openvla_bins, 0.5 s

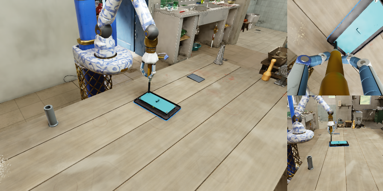R 35 -122 1106, -2 80 59, -48 51 -71, 21, tips 0 -20 146, 9 17 145, -15 6 145. Base. Camera 679, 4 -82 -57

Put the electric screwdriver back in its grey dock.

129 115 120 128 128 128 50 128 128 128 128 128 128 128 128 128 128 128 128
